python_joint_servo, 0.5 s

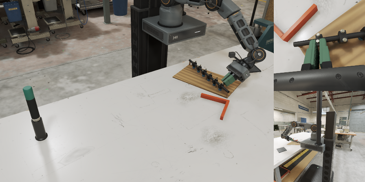R joints -9 76 58 -53 76 -45, 611 -62 53, -12 -80 -59, -99 15 0, 6. Torso joints 525. Base. Camera 1317 -970 732, -71 41 -57, 50 86 -1
arm.servo_j([-0.153, 1.326, 1.007, -0.921, 1.333, -0.786])
arm.gripper.move(0.006)
torso.move(0.525)
base.move(0.000, 0.000, 0.000)

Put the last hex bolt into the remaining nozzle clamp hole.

arm.servo_j([-0.154, 1.327, 1.010, -0.919, 1.330, -0.783])
arm.gripper.move(0.000)
